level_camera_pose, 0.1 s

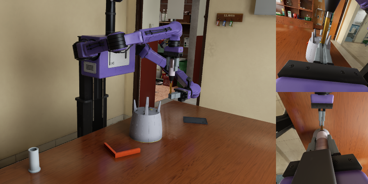R 201 264 1532, 0 100 -1, 80 0 -60, 35. L 207 425 1539, -75 1 -66, -66 0 75, 3. Base. Camera 619, 1 26 97, 100 -4 0
R550566633500600499580500440035 L552606635425501434434500575003 B500500500

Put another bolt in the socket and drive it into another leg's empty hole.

R550566633500600500580500440026 L552606635425500434434500575005
